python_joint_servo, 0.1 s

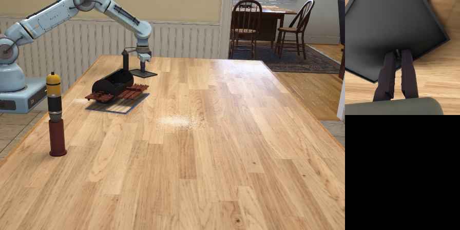R joints -32 55 -3 69 -15 66 -11, 618 325 16, 0 0 -100, -37 93 0, 10. Torso joints 405. Base. Camera 844 -1648 488, -3 94 -34, 100 4 3
arm.servo_j([-0.553, 0.962, -0.053, 1.202, -0.259, 1.146, -0.199])
arm.gripper.move(0.010)
torso.move(0.405)
base.move(0.000, 0.000, 0.000)

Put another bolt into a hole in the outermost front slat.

arm.gripper.move(0.006)
